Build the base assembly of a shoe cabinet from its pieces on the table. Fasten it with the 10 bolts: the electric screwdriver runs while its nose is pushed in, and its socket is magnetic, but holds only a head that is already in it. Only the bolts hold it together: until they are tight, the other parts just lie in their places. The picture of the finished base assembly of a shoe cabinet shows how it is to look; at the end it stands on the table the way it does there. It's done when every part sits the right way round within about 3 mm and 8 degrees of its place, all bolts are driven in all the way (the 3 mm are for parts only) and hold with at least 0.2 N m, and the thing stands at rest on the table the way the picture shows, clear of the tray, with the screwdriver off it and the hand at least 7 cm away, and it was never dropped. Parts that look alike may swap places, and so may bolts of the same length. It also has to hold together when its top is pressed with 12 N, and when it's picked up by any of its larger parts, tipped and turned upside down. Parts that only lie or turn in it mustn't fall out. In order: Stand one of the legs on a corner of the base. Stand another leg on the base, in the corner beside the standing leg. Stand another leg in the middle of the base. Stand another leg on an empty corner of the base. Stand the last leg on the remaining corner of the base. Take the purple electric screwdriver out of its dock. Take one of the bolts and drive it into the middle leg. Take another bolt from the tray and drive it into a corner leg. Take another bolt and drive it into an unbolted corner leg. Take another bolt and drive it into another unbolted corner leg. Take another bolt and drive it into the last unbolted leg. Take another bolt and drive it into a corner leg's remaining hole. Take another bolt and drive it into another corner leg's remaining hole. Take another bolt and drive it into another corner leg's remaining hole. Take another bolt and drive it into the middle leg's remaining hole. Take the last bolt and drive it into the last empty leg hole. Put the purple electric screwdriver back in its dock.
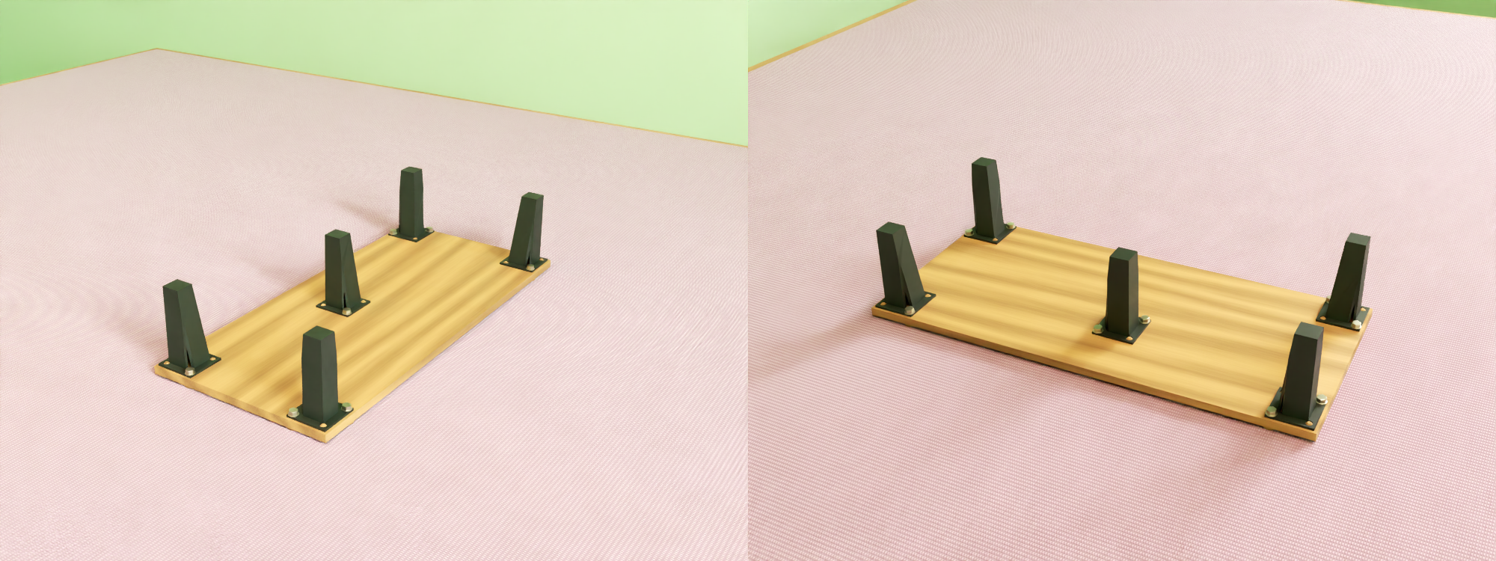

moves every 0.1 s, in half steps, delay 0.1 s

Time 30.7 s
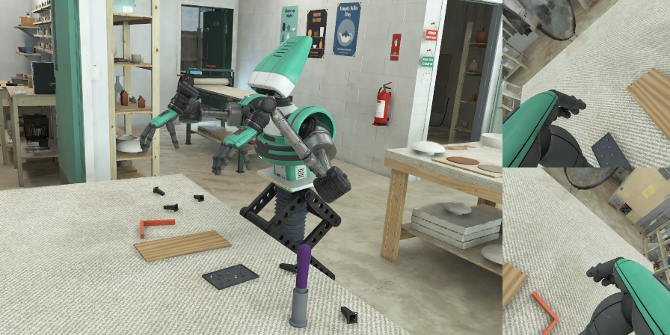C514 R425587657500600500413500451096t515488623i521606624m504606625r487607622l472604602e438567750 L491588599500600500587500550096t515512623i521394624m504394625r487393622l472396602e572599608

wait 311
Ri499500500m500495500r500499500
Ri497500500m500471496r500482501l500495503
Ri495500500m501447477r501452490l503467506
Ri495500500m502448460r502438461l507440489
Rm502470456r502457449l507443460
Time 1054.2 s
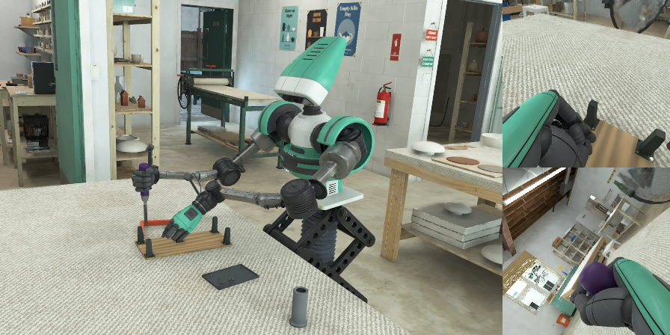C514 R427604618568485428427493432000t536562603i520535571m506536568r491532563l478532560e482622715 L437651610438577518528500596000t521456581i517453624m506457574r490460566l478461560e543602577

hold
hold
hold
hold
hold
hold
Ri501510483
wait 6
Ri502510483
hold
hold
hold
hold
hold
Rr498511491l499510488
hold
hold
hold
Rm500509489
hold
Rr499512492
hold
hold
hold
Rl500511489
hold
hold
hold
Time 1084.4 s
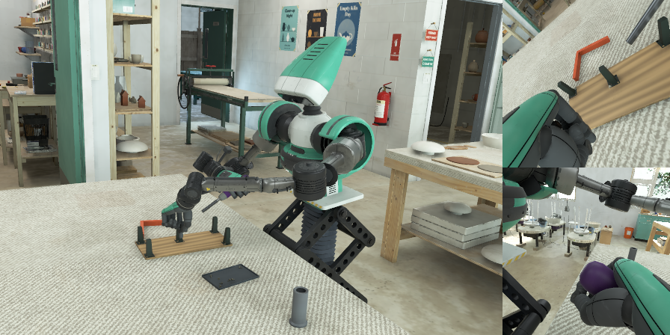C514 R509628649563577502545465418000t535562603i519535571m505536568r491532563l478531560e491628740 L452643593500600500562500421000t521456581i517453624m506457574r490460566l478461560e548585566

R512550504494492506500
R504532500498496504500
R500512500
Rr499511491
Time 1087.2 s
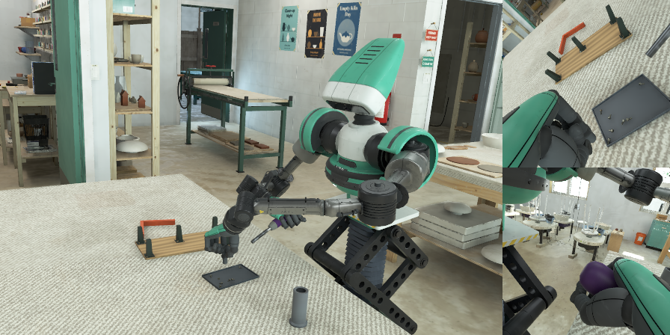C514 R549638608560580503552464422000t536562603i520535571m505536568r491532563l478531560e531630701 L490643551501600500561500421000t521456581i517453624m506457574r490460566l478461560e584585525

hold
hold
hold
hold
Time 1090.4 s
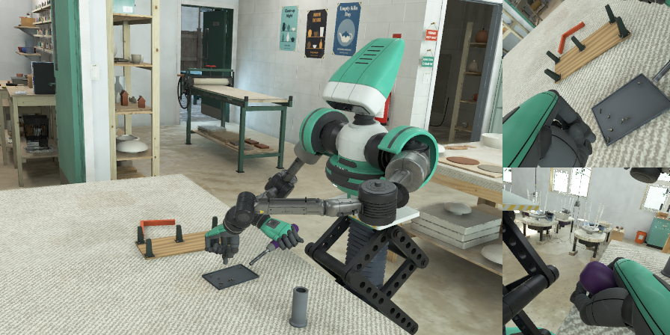C514 R548657608560580503552464422000t536562603i520535571m506536568r491532563l478531560e537632700 L490643552501600500561499421000t521456581i517453624m506457574r490460566l478461560e585585524

Ri502510484
hold
hold
hold
Rr499512492
hold
hold
Ri501510483
hold
hold
Rr499511491
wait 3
Rl499510488
hold
hold
Rm500509489
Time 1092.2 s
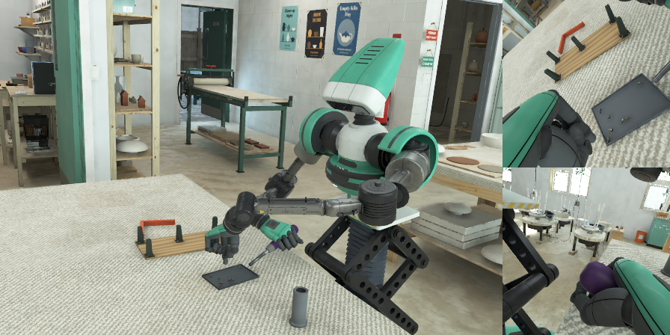C514 R548657608560580503552464422000t535562603i520535571m505536568r491532563l478531560e537632700 L490643552501600500561499421000t521456581i517453624m506457574r490460566l478461560e585585524

Ri502510484
hold
hold
Rr499512492
hold
hold
hold
Rl500511489
hold
hold
hold
hold
hold
hold
hold
Rm501509488
hold
hold
hold
hold
hold
hold
Ri503510483
hold
hold
Ri502510483
hold
hold
hold
hold
Rr498511491
hold
hold
hold
hold
hold
hold
Rr499512492
hold
Ri501510483
hold
hold
hold
Rl499510488
hold
hold
hold
hold
Ri502510483
hold
hold
hold
hold
hold
hold
Rl500511489
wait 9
Rr499512491
hold
hold
Ri503510484
hold
hold
hold
hold
Ri502510483
hold
hold
Rr499512492
hold
Rm500509489
hold
hold
Ri501510483
hold
hold
hold
hold
hold
hold
hold
hold
Ri502510483
hold
hold
Rm501509488
hold
Rl499510488
hold
hold
hold
Rr498511491
hold
hold
Rl500511488
hold
hold
Rr499512492
hold
hold
hold
Ri503510484
hold
hold
hold
Rl500511489
Ri502510484
hold
hold
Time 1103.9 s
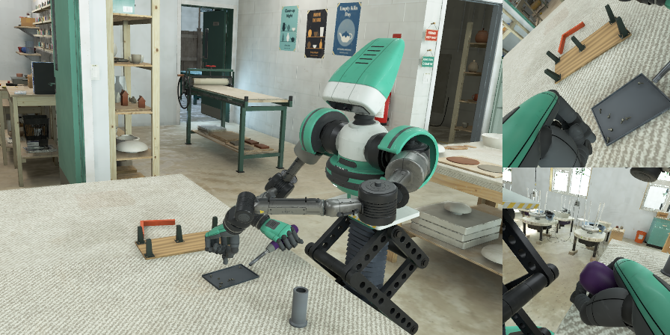C514 R548657608560580503552464422000t535562603i520535571m505536568r491532563l478531560e537632700 L490643552501600500561499421000t521456581i517453624m506457574r490460566l478461560e585585524

hold
Rr499512491
hold
hold
hold
Ri501510483
hold
hold
hold
hold
hold
Rr499512492
Rl499510489
hold
hold
hold
Ri502510484m500509489
hold
hold
hold
hold
hold
Rm501509489
hold
hold
hold
hold
Rl500511488
hold
Rr499511491
hold
hold
hold
hold
hold
Rm501509488
hold
hold
hold
hold
Rr498512492
Ri503510483
hold
hold
hold
Ri502510483
hold
hold
Rm500509488
Rr499512492
hold
hold
hold
hold
hold
hold
Ri501510483
Rl499510489
hold
hold
Rr499511491
hold
hold
Rl500511489
hold
Ri502510483m501509489
hold
hold
Rr499512492
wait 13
Ri503510484
hold
hold
hold
hold
hold
Ri502510483m501509488
Rl500510488
hold
hold
hold
hold
hold
Ri501510484
L498502504
Rm500509488 L494510510
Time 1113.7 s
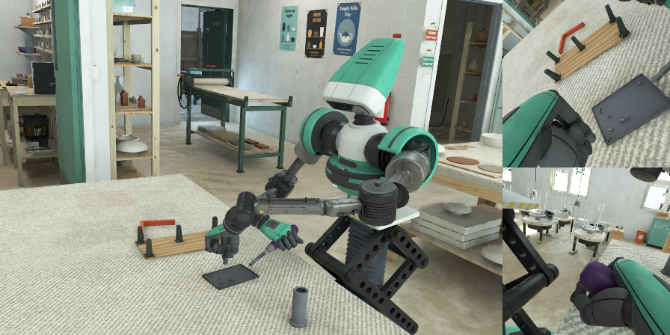C514 R548657608560580503552464422000t536562603i520535571m506536568r491532563l478531560e537632700 L490643552501600500561499421000t521456581i517453624m506457574r490460566l478461560e585585524

L487524524
L479542543
L472554555
L470556555
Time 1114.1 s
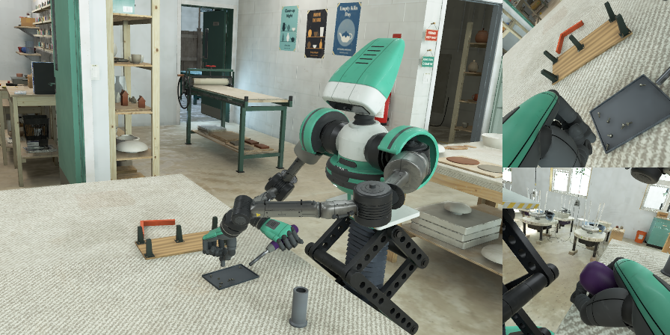C514 R548657608560580503552464422000t535562603i519535571m505536568r491532563l478531560e537632700 L488648556501600500561499421000t521456581i517453624m506457574r490460566l478461560e582587527

L473550545
L485544527
L494534512
Ri502510483 L502520502
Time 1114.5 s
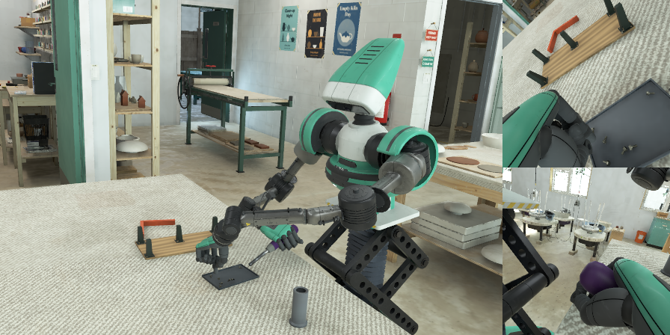C514 R548657608560580503552464422000t535562603i519535571m505536568r491532563l478531560e537632700 L483659566501600500561499421000t521456581i517453624m506457574r490460566l478461560e576593534

L508510496
Rr498511491 L512504492
L512502492e510494488
L512498494
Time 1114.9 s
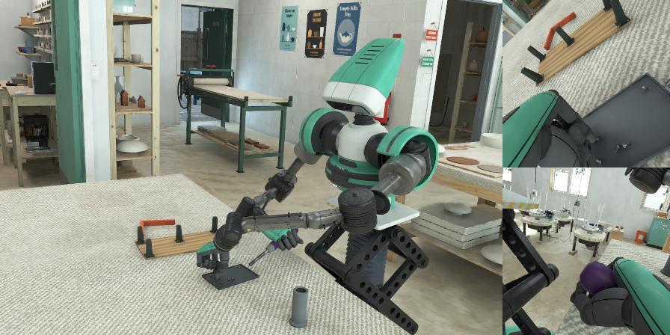C514 R548657608560580503552464422000t535562603i520535571m505536568r491532563l478531560e537632700 L484662565501600499561499421000t521456581i517453624m506457574r490460566l478461560e577595534

L512498498
L514498502
L514500506
Rm501509489r499512492 L512498506
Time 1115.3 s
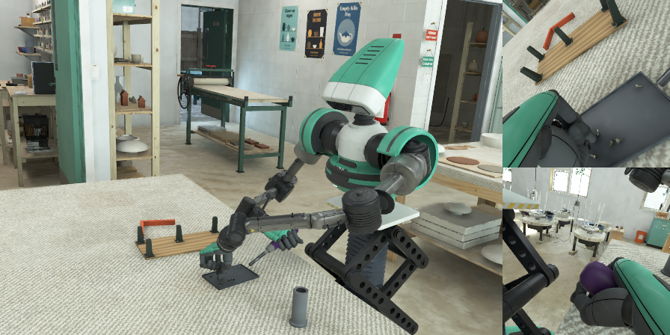C514 R548657608560580503552464422000t535562603i520535571m505536568r490532563l478531560e537632700 L487662565501600500561499421000t521456581i517453624m506457574r490460566l478461560e579594531

Rl499511489 L510498508
L510498510
L508498512
L506500510
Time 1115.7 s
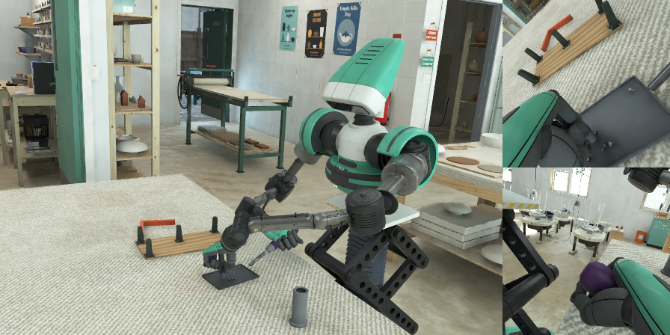C514 R548657608560580503552464422000t535562603i520535571m505536568r491532563l478531560e537632700 L488662566501600500561499421000t521456581i517453624m506457574r490460566l478461560e580593530

L502500508
L502500506
L502500506
hold
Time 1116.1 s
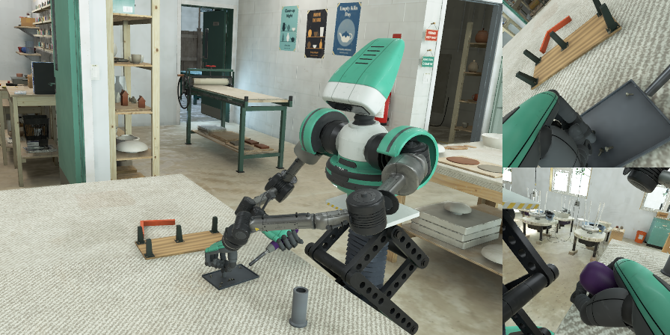C514 R548657608560580503552464422000t535562603i520535571m505536568r491532563l478531560e537632700 L489662568501600500561499421000t521456581i517453624m506457574r490460566l478461560e581593530

Rr499511491 L500496500
Rl500511489 L500488498
L500476492
L503464478
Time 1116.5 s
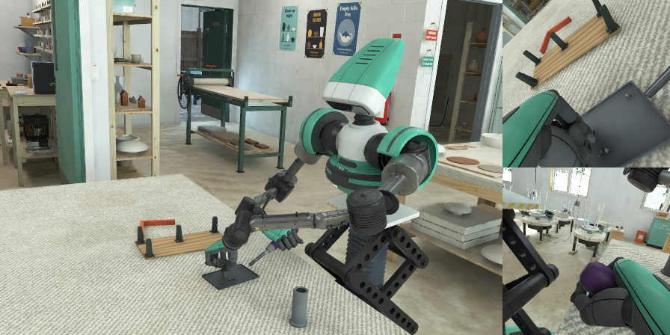C514 R548657608560580503552464422000t535562603i520535571m505536568r491532563l478531560e537632700 L489662568501600500561499421000t521456581i517453624m506457574r490460566l478461560e581593529

L505454464
L508450452
Ri503510484 L508448450e515472481
L506450450
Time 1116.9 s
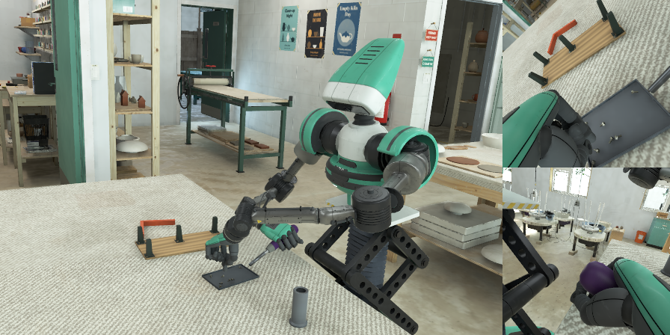C514 R548657608560580503552464422000t535562603i520535571m506536568r491532563l478532560e537632700 L490652560501600500561499421000t521456581i517453624m506457574r490460566l478461560e584588525

L503456456
Rr499512492 L501470468
L499482482
L500492492
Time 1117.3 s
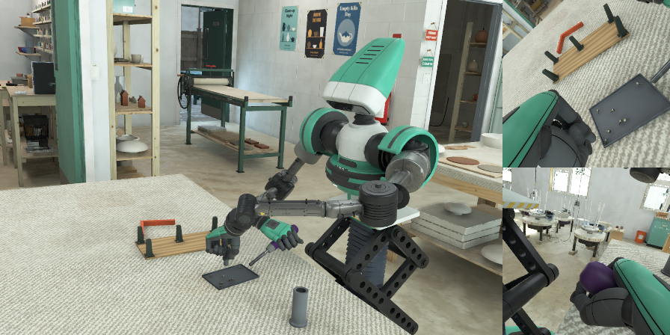C514 R548657608560580503552464422000t536562603i520535571m506536568r491532563l478532560e537632700 L491644552501600500561499421000t521456581i517453624m506457574r490460566l478461560e586586524

Ri502510483 L500496498
hold
Rl499510488
hold
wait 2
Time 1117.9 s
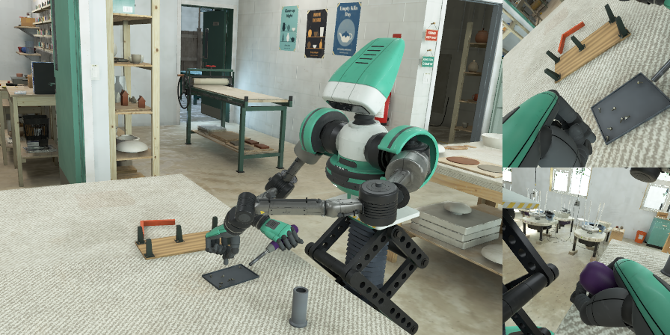C514 R548657608560580503552464422000t535562603i520535571m505536568r491532563l478531560e537632700 L491643551501600500561499421000t521456581i517453624m506457574r490460566l478461560e585585524

hold
Ri501510484
hold
hold
hold
hold
hold
Rl500511489
hold
Rm500509488
Ri502510483
hold
hold
Rm501509488
hold
hold
hold
hold
hold
hold
hold
hold
Rr499511491
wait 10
Rl499510488
hold
hold
Ri503510484
hold
Rr499512492
hold
Rl500511489
hold
Ri502510483r498512492
hold
hold
hold
hold
hold
hold
hold
Ri501510484
hold
hold
hold
Rr499511491
hold
hold
hold
hold
hold
R496496496502500500500i502510483m500509489
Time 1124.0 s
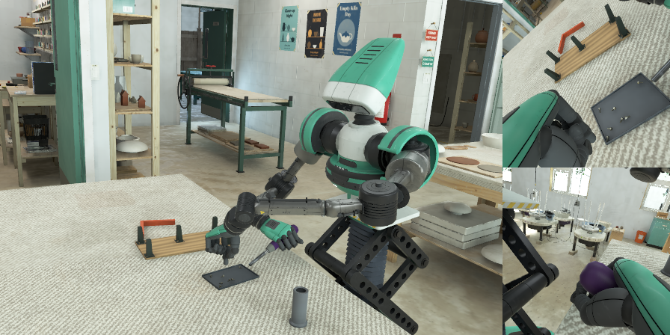C514 R548657608560580503552464422000t535562603i519535571m506536568r491532563l478531560e537632700 L491643551501600500561499421000t521456581i517453624m506457574r490460566l478461560e585585524

R488490490506500498500
R473480477514498496500
R459470463522496495500
R446462454526496493500r500512492
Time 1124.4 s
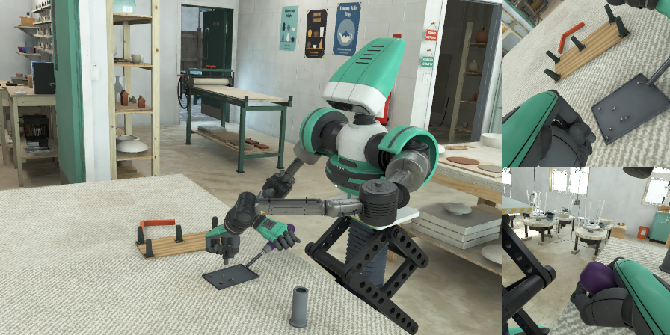C514 R544655605562578509551468420000t535562603i519535571m505536568r491532563l478531560e534632696 L491643551501600499561499421000t521456581i517453624m506457574r490460566l478461560e585585524

R440456450530498491500
R444460454528498493500
R453474462522498495500
R467494475514498498500r499512492
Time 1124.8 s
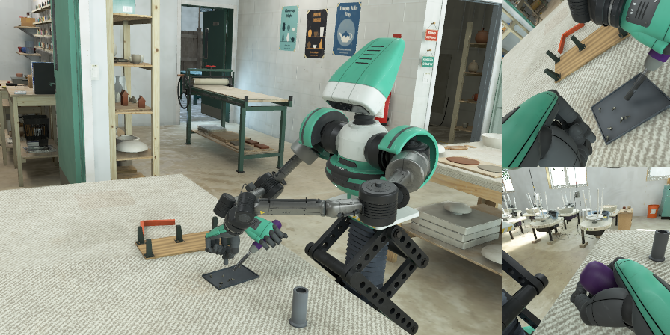C514 R532646595568569526551482416000t535562603i520535571m505536568r491533563l478531560e523625675 L491643551501600500561499421000t521456581i517453624m506457574r490460566l478461560e585585524

R482508487
R490512494
R492510496m501509489
Rr498511492
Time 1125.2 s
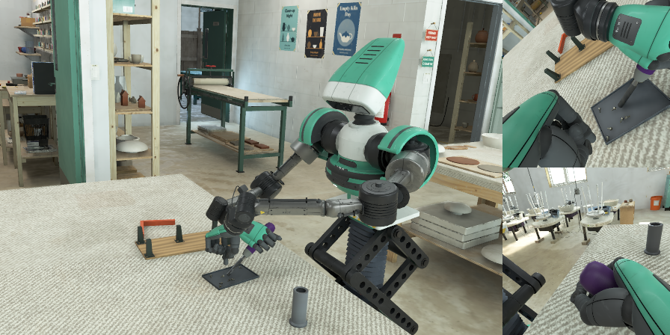C514 R529648594568567529551484416000t535562603i520535571m505536568r491533563l478531560e522624671 L491643551501600500561499421000t521456581i517453624m506457574r490460566l478461560e585585524

R498502498
hold
R500500500
Rm501509488
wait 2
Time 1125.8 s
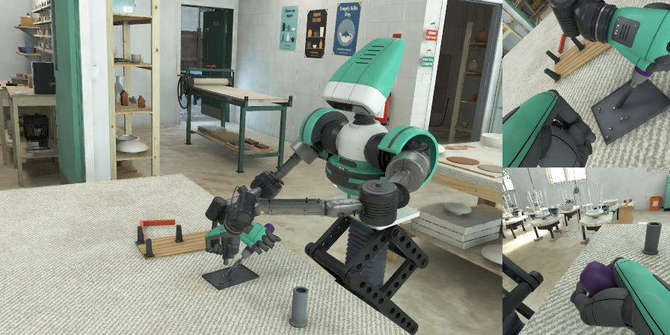C514 R528649593567568528552484416000t536562603i520535571m506536568r491532563l478531560e522623671 L491643551501600500561499421000t521456581i517453624m506457574r490460566l478461560e585585524

hold
hold
Ri503510483
hold
Rr499511491
hold
hold
hold
Ri502510483
hold
hold
Rr499512492
Rl499510488
hold
hold
hold
hold
Ri501510483
hold
hold
Rl500511489
hold
hold
hold
Rm500509488
hold
hold
hold
Ri502510484
hold
hold
hold
hold
hold
hold
hold
Rm501509488
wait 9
R500496498i503510483
R500494496500502500500
R498492496500504500500r498511491
R496492496
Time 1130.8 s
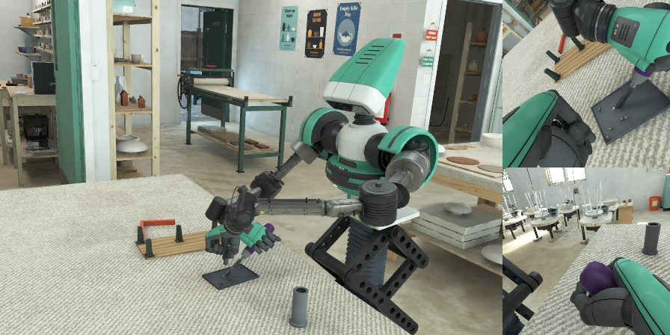C514 R528648593568568528550484415000t536562603i520535571m505536568r491532563l478531560e522623671 L491643551501600500561499421000t521456581i517453624m506457574r490460566l478461560e585585524

R496494496500500500500i502510483
R496496496
R496498496
R496498498r499512492
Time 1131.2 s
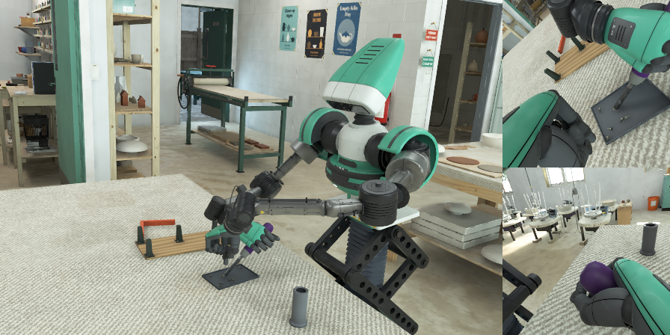C514 R527648592568568528550484415000t536562603i520535571m505536568r490532563l478531560e521623670 L491643551501600500561499421000t521456581i517453624m506457574r490460566l478461560e585585524

R496500498
R496500498
R496502496
R496502496
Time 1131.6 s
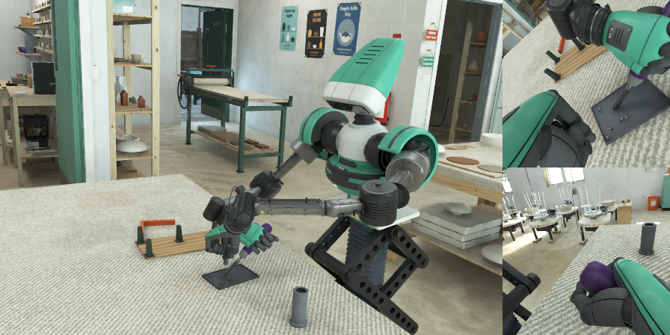C514 R526648591568568528550484415000t536562603i520535571m505536568r491532563l478531560e521622669 L491643551501600500561499421000t521456581i517453624m506457574r490460566l478461560e585585524

R494502496m501509489
R492502496
R486500492
R480500487
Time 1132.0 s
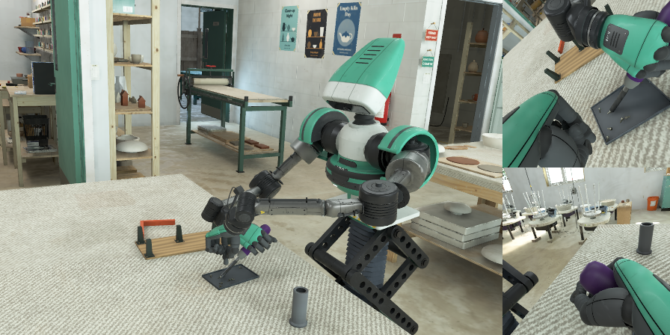C514 R524649590568568528550484415000t536562603i520535571m506536568r491532563l478531560e520621667 L491643551501600500561499421000t521456581i517453624m506457574r490460566l478461560e585585524

R477500483i501510483
R477502483e487478476
R488508490496500504500
R496514500494500508500e490494510
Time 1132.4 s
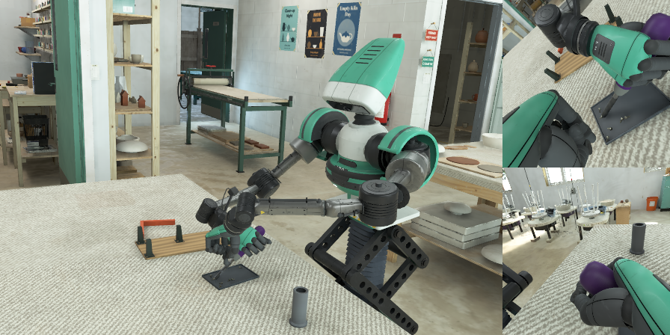C514 R520649587567569527551484415000t535562603i519535571m506536568r491532563l478531560e519618663 L491643551501600500561499421000t521456581i517453624m506457574r490460566l478461560e585585524

R502518506492500510500
R504518506492500510500
R504516504494500510500
R502514500496502508500
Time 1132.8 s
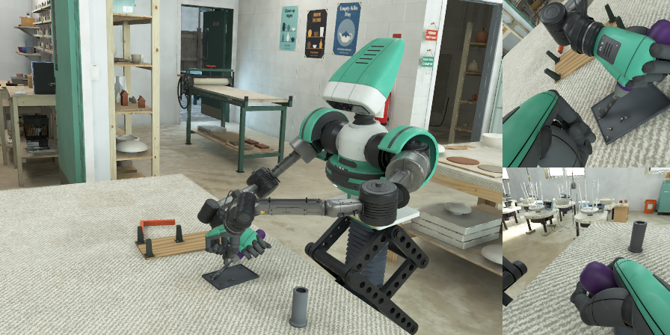C514 R520653588562575523552483416000t535562603i519535571m506536568r491532563l478531560e518618666 L491643551501600500561499421000t521456581i517453624m506457574r490460566l478461560e585585524

R500508500
R498502500498500502500i502510483
R496500500
R496498498
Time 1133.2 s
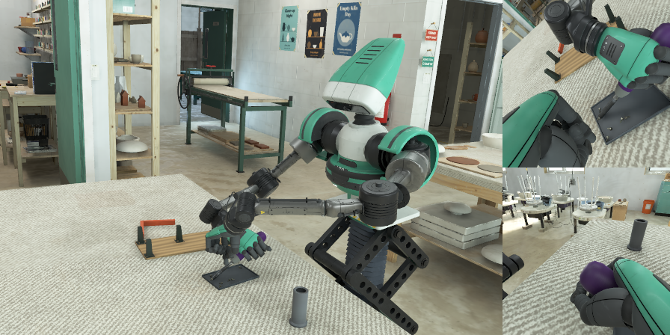C514 R520655588559578522553483417000t535562603i520535571m506536568r491532563l478531560e518619667 L491643551501600500561499421000t521456581i517453624m506457574r490460566l478461560e585585524

hold
hold
hold
Rm500509488 L500500500
hold
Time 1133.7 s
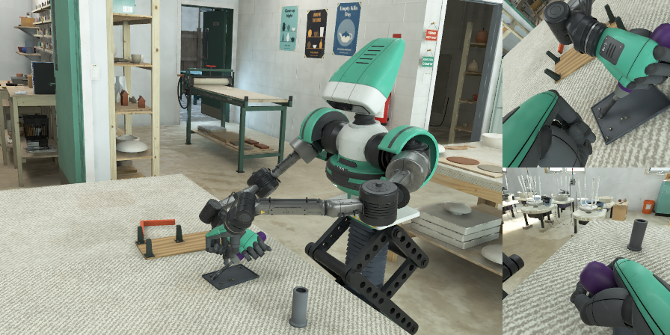C514 R520655588559578522552483416000t535562603i520535571m505536568r491532563l478531560e518619667 L491643551501600500561499421000t521456581i517453624m506457574r490460566l478461560e586585524

hold
hold
hold
hold
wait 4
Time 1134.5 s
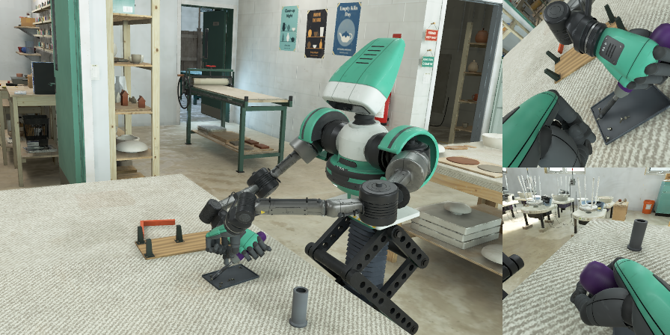C514 R520655588559578522552483417000t535562603i520535571m505536568r491532563l478531560e518619667 L491643551501600500561499421000t521456581i517453624m506457574r490460566l478461560e586585524

hold
R496500500506496504500
R494502508516490511500
R492502508518488513500
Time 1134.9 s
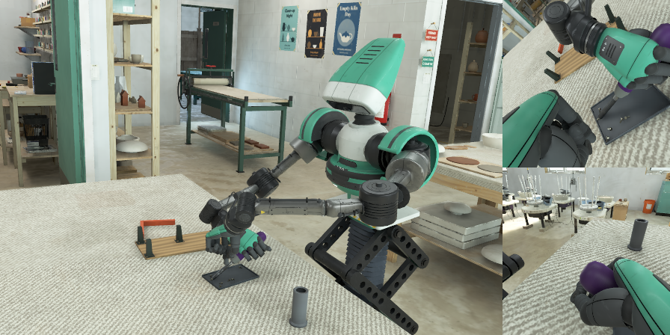C514 R520655588558578523554485417000t535562603i520535571m505536568r491532563l478531560e518619667 L491643551501600500561499421000t521456581i517453624m506457574r490460566l478461560e586585524

R494500506510492510500
R500498498498502498500
R504498490484510489500m501509488r499512491
R505498484475518483500
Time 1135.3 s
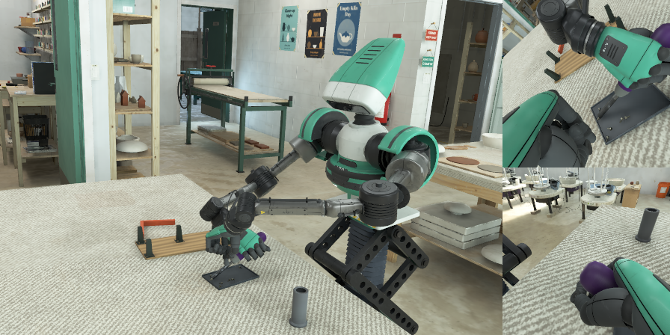C514 R519656589552580531558494419000t535562603i520535571m505536568r491532563l478531560e517617665 L491643551501600500561499421000t521456581i517453624m506457574r490460566l478461560e586585524

R505496484473520481500
R504496488477516485500
hold
R498498500502498502500
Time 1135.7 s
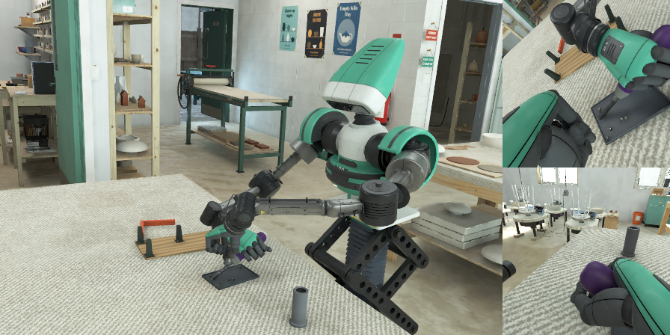C514 R521655585564576509545472415000t535562603i520535571m505536568r491532563l478531560e521622670 L491643551501600500561499421000t521456581i517453624m506457574r490460566l478461560e586585524

R496498508516490511500
R498498510520488513500
R502498510512492508500
R514498512500496506500
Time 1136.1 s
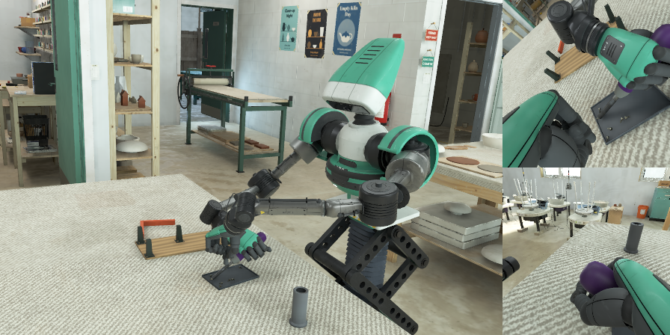C514 R521655587559578520552483416000t535562603i520535571m505536568r491532563l478531560e519620668 L491643551501600500561499421000t521456581i517453624m506457574r490460566l478461560e586585524

R527500519492498510500
R531500521490500514500i503510484r499512492e504514552
R527500519490500514500
R518498513494500510500
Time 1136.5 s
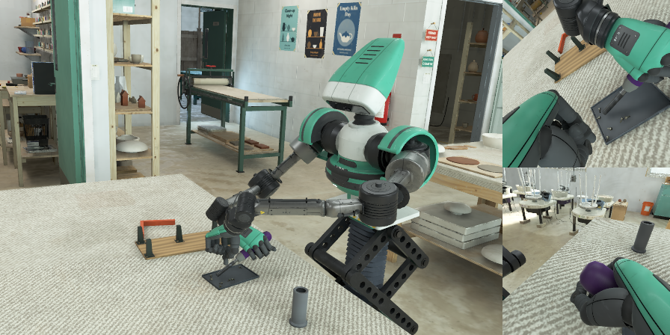C514 R525656590554582518553483417000t536562603i520535571m505536568r491532563l478531560e520622675 L491643551501600500561499421000t521456581i517453624m506457574r490460566l478461560e585585524

hold
hold
Ri502510483
hold
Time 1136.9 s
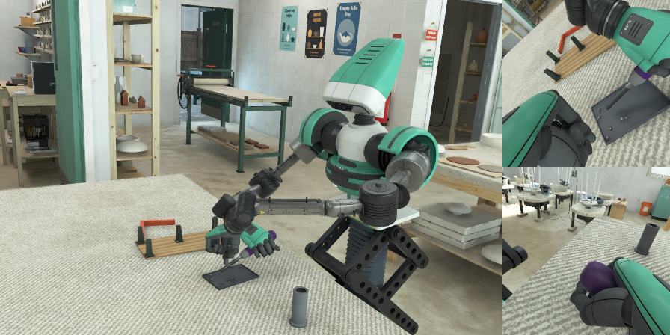C514 R527656592550585516554484417000t536562603i520535571m506536568r491533563l478531560e520623678 L491643551501600500561499421000t521456581i517453624m506457574r490460566l478461560e586585524

hold
R500498500498500502500
hold
hold
hold
Ri501510483
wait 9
Rr498511491
Ri502510484
hold
hold
hold
hold
hold
Rm500509489r499512492
hold
hold
Rl499510488
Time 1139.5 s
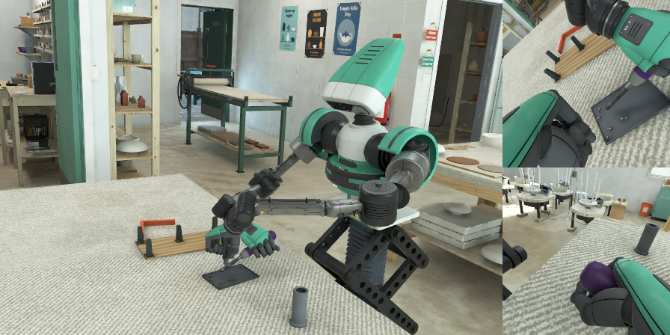C514 R527656592550585516554483418000t535562603i520535571m505536568r491532563l478531560e520623678 L491643551501600500561499421000t521456581i517453624m506457574r490460566l478461560e586585524

hold
hold
hold
Rm501509489
hold
hold
hold
hold
hold
hold
hold
Rr499511491
Rl500511489
hold
Ri503510483
hold
hold
Rm501509488
Ri502510483
hold
Rr499512492
hold
hold
hold
hold
hold
hold
hold
Ri501510483
hold
hold
hold
hold
hold
hold
hold
Rl500510488
Ri502510483
hold
hold
Rm500509489
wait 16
Rm501509488
hold
hold
hold
hold
hold
hold
Rl500511489
hold
hold
Rr498511491
Rl499510489
hold
R500496500
R500490494504502498500
R498482486512504496500
R493468472522506489500i503510484
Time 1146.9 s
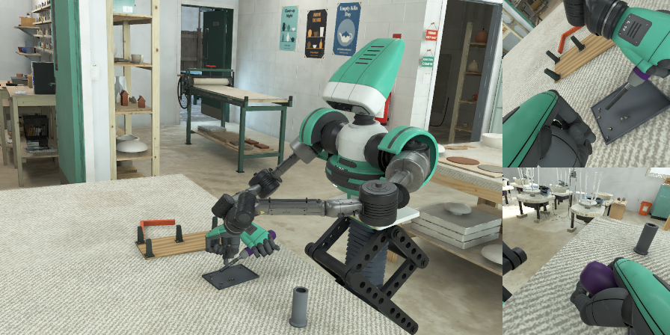C514 R527655591552584517553485417000t536562603i520535571m505536568r490532563l478531560e520623678 L491643551501600500561499421000t521456581i517453624m506457574r490460566l478461560e586585524

R489454458531508483500r499512492
R487456456533510483500
R489470464528508485500e486466442
R491492478516506491500
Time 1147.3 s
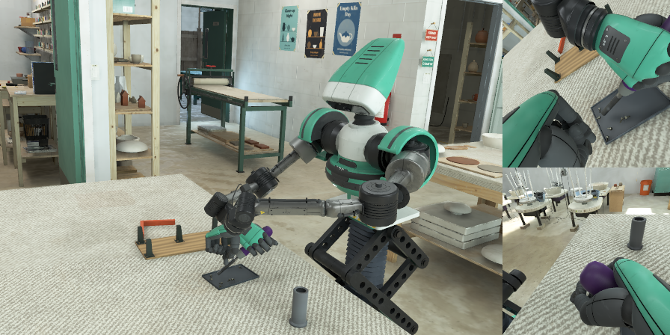C514 R525647584563572531547497412000t536562603i520535571m505536568r491532563l478531560e517618666 L491643551501600500561499421000t521456581i517453624m506457574r490460566l478461560e586585524

R490506490e491482482
R492512496i502510483
R492508498
R498506498
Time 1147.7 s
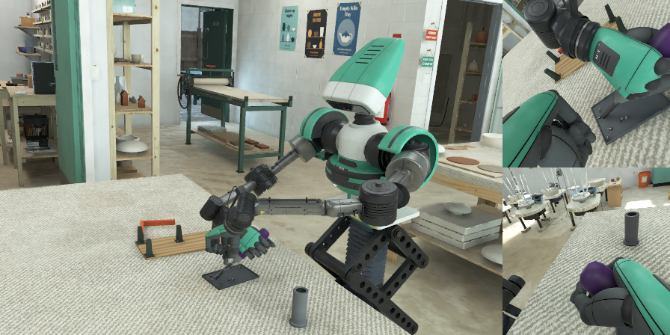C514 R523648582565568533545500411000t536562603i520535571m505536568r491532563l478531560e516614660 L491643551501600500561499421000t521456581i517453624m506457574r490460566l478461560e586585524

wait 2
R500500502
hold
Rl500511488
Ri501510483r499512491
hold
Rm501509489
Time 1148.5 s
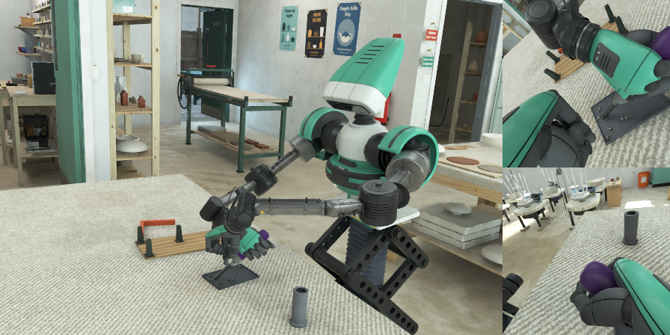C514 R523649582565569532545500411000t536562603i520535571m505536568r491532563l478531560e516614661 L491643551501600500561499421000t521456581i517453624m506457574r490460566l478461560e586585524

hold
hold
hold
hold
hold
Rr499512492
hold
hold
hold
Ri502510484l500511489
hold
hold
hold
hold
Rm500509488
Ri502510483
hold
hold
Rl499510489
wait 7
Rm501509488
hold
Rr499511491
hold
hold
hold
hold
hold
hold
Rl500511488
hold
hold
hold
hold
hold
Rr498512492
hold
hold
hold
R500498500
R500496500
R498494500502502500500r499512492
R498492500
R496492502l499511489
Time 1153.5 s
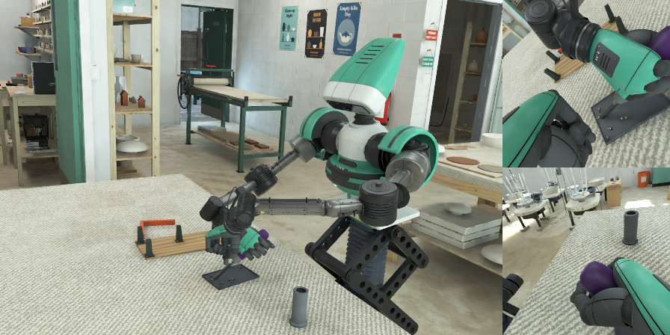C514 R523649582565569533545500411000t536562603i520535571m505536568r490532563l478531560e516614661 L491643551501600500561499421000t521456581i517453624m506457574r490460566l478461560e586585524

R498494502498500500500
R498496500
R498498498
R498500498
